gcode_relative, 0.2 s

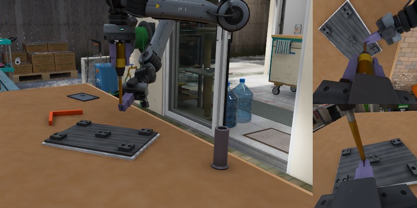R 218 80 99, 64 67 -37, 72 -69 0, 2. L 228 92 255, 0 1 -100, -100 -1 0, 35. Base. Camera 517 1144 400, -36 -90 -26, -93 37 1

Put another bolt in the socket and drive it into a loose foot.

T1 G91 G1 X0.0 Y0.0 Z0.0 A0.0 B0.0 C0.0 S0.0
T2 G91 G1 X-0.1 Y0.0 Z2.2 A0.0 B0.1 C-1.0 S25.7
